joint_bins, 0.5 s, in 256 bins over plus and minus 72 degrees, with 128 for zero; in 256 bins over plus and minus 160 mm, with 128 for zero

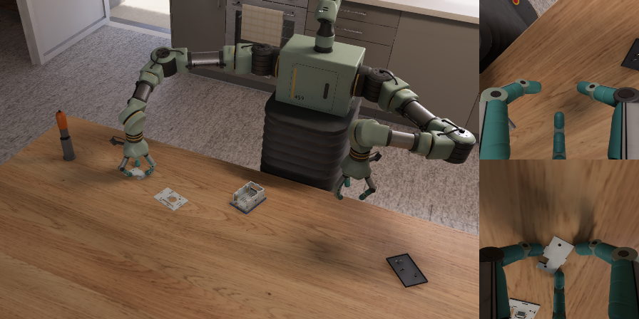R joints 86 70 -106 81 -112 84 11, 459 -532 5, 0 0 -100, -91 42 0, 55, tips 0 -35 137, 31 18 137, -31 18 138. L joints 87 52 -81 126 -128 119 117, 396 231 140, 0 0 -100, 11 99 0, 62, tips 0 39 141, 34 -19 141, -34 -19 141. Torso joints 289. Base. Camera 1614 310 1158, -74 -28 -61, -39 92 4

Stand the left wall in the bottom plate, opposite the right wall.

127 128 128 127 128 127 128 49 128 133 124 123 124 123 133 125 123 128 128 128 128 128 128 128 112 128 128 128 128 128 128 128 128 128 128 128 128 128
